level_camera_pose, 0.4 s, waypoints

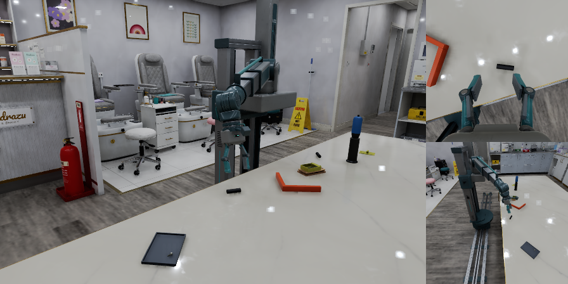R 85 344 914, 14 95 -26, -89 1 -45, 62. Base. Camera 425, 0 27 96, 100 0 0
R521586479514595474411501455062 B500500500

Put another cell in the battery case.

R516596475514595472411500455062
